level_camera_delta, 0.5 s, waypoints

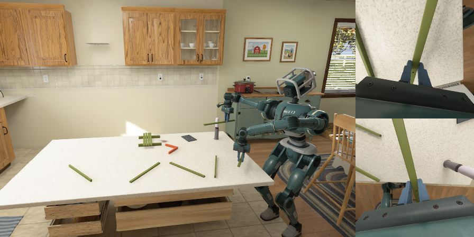R 422 556 1815, 0 100 1, -41 -1 91, 17. L 449 731 1424, 0 100 -1, 91 0 -40, 17. Base. Camera 1568, 0 29 96, 100 0 0

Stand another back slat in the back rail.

R500500500500500500483 L550463464500591499484 B500500500
